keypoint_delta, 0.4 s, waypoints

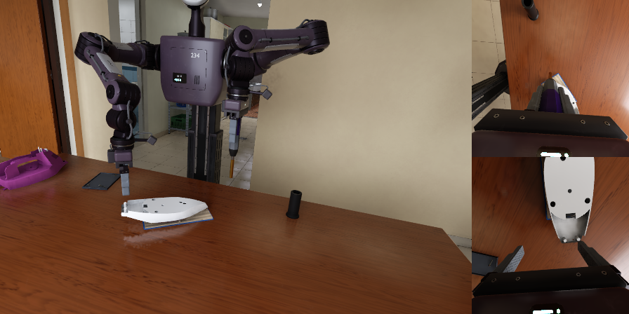R -324 385 776, 2 100 -2, 38 -3 -92, 110. L 13 211 808, -1 100 0, -28 0 -96, 29. Base. Camera 493, 3 32 95, 100 -8 0

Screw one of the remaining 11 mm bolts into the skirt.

R493485511519499478481501522 L500499500508500528492500472 B500500500
